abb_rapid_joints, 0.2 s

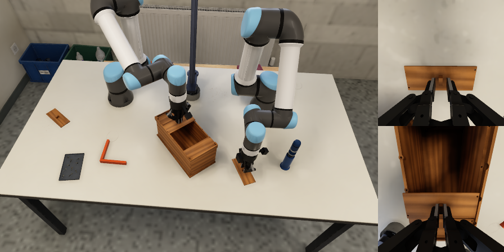R joints 37 0 115 115 90 -2, 342 -39 179, 0 1 -100, 63 -77 -1, 7. L joints -1 11 129 140 90 112, 497 291 39, 0 0 -100, 92 38 0, 22. Camera 1195 72 1197, -62 -5 -78, -8 100 0
T_ROB_R: MoveAbsJ [37.0,0.2,115.2,115.1,89.8,-2.2], vmax, fine, tool0;
T_ROB_R: g_MoveTo 6.6;
T_ROB_L: MoveAbsJ [-0.6,11.4,128.7,140.0,90.1,111.8], vmax, fine, tool0;
T_ROB_L: g_MoveTo 22.0;

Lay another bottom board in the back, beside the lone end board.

T_ROB_R: MoveAbsJ [37.0,0.1,115.6,115.6,89.8,-2.3], vmax, fine, tool0;
T_ROB_R: g_MoveTo 0.0;
T_ROB_L: MoveAbsJ [-0.5,12.2,129.3,141.6,90.1,111.8], vmax, fine, tool0;
